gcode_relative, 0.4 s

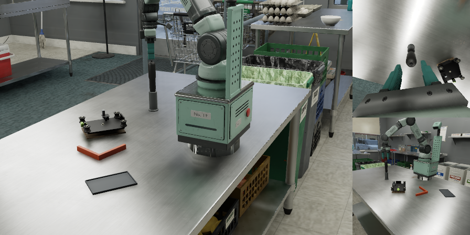R 425 -262 264, -1 0 -100, -52 85 0, 50. Camera -629 1469 713, 44 -83 -35, -88 -47 -2

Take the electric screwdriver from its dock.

G91 G1 X-0.1 Y0.6 Z-58.7
